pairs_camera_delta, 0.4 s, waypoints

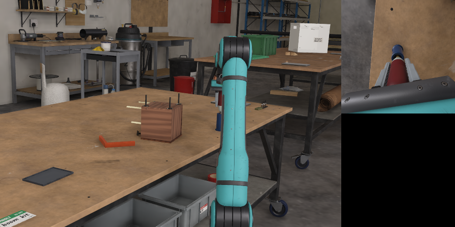R 253 -45 2245, -4 97 23, -100 -6 8, 35. Base. Camera 555, 3 -98 -21

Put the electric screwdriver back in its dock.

position x=+1 y=+7 z=+2 rotation rx=+0.0 ry=+0.0 rz=+0.1 grip=-35 | base forward=+0 left=+0 turn_left=+0.0
